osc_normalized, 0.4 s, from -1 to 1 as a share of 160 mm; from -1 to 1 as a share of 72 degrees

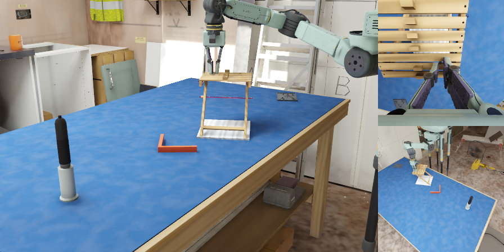R 744 181 223, 0 0 -100, 90 44 0, 10. Base. Camera -122 1554 529, 56 -77 -32, -81 -58 -1

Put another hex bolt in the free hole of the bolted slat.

[0.000, 0.000, 0.000, 0.000, 0.000, 0.000, 1.00, 0.000, 0.000, 0.000]
